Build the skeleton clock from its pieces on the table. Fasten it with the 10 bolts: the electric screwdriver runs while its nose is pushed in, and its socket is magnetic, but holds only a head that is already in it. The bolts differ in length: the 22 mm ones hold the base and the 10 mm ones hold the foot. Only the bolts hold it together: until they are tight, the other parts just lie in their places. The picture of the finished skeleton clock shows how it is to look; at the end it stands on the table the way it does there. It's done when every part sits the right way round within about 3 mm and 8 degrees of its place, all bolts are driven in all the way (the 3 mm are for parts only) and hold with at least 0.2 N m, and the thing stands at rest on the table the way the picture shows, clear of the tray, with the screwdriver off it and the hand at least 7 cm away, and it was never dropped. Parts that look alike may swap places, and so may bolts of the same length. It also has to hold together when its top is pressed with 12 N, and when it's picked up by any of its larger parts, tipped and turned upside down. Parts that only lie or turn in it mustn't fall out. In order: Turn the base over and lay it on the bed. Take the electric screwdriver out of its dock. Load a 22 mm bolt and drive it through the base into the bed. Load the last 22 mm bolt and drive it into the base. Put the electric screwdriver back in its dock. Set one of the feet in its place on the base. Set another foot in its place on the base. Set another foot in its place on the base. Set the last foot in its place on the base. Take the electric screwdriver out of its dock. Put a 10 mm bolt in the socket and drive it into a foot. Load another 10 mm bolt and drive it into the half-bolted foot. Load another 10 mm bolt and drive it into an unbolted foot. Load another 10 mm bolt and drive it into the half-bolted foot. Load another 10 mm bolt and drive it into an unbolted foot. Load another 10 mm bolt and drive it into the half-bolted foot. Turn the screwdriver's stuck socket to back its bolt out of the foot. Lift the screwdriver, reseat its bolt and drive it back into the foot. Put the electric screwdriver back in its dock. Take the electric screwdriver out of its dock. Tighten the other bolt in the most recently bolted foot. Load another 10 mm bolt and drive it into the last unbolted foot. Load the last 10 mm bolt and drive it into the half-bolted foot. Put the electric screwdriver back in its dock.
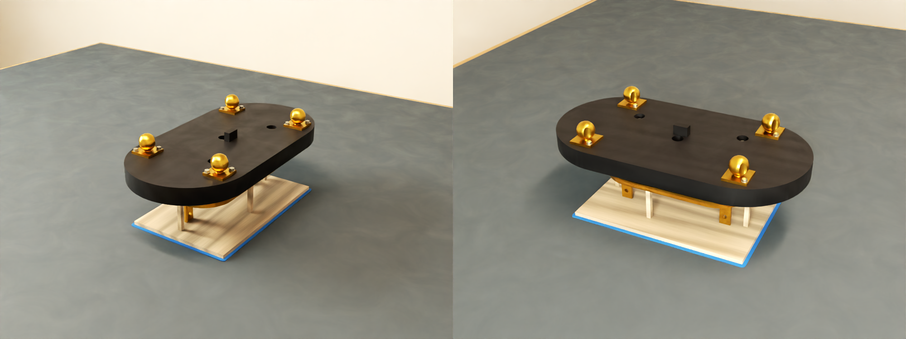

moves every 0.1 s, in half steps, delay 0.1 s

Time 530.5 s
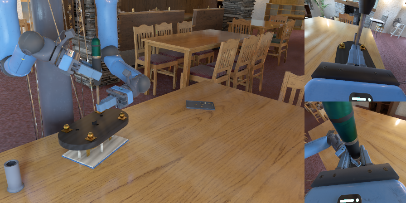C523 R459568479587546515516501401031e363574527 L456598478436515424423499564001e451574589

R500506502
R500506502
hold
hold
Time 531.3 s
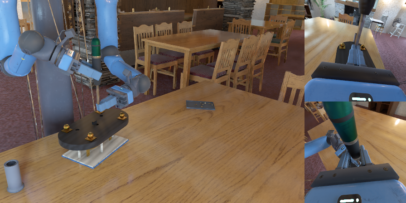C523 R459567479587547515516500401030e363574527 L456597478436515424424499564002e451574589

hold
hold
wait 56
L500498500500500500514
R500498502 L500498500500500500509
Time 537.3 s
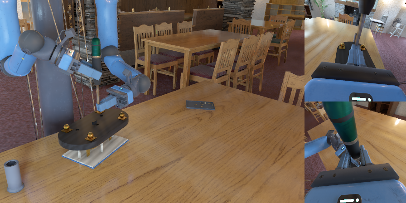C523 R459567479587547515516500401030e363574527 L456597478436515424424499564002e451574589

R500496502 L500498502
L510498515
L523502529
L532502538497502492500
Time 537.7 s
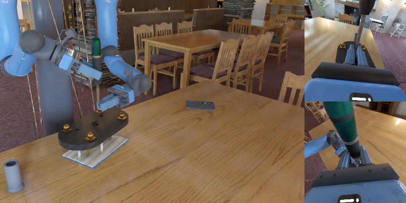C523 R459567479587547515517501401030e363574527 L458597480436515424423499564011e451574589

L536500537493504483500
L542500534490506473500
L548502533488508461500
L552504539485510452500
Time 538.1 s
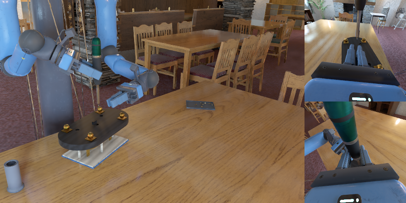C523 R459567479587547515516501401030e363574527 L466597488437520425427515566011e450574590

R498498500 L557506544482514446500
R485500492 L560510547481516444500
R467504483 L564512549483518442500
R454508475500500498500 L564514551483522444500
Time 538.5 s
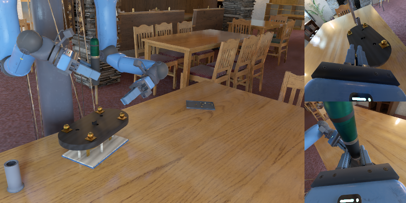C523 R457568478587547515516501401030e363574527 L479599498441535428447551568011e451574590

R447510472 L564516551485524444500
R447512470 L562520549485526444500
R445512472 L562520549488530445500
R450514475 L560522551490532447500
